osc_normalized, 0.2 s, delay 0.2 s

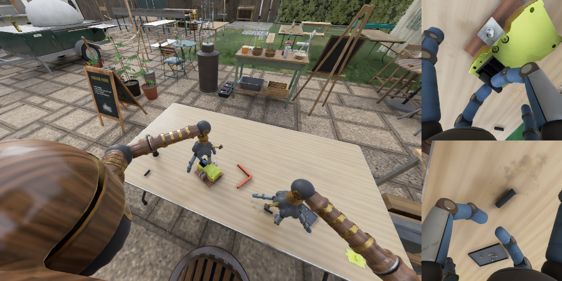R 487 -209 811, 0 0 -100, 97 -24 0, 26, tips 0 -23 163, 146 0 157, 0 22 163, -145 0 159. L 610 301 854, -8 3 -100, -40 -92 0, 7, tips 0 12 162, 116 0 177, 0 -14 163, -115 0 177. Base. Head 23 46. Camera 111 31 1639, 64 27 -72, 38 -92 0

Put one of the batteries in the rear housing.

[0.000, 0.000, 0.000, 0.000, 0.000, 0.000, 0.73, 0.000, 0.000, 0.000, 0.000, 0.000, 0.000, 0.000, 0.000, 0.000, 0.000, 0.000, 0.000, 0.007, -0.001, -0.032, 0.000, 0.000, 0.000, 1.00, 0.000, 0.000, 0.000, 0.000, 0.000, 0.000, 0.000, 0.001, -0.006, 0.000, 0.000, 0.000, 0.000, 0.000, 0.000, 0.000, 0.000]
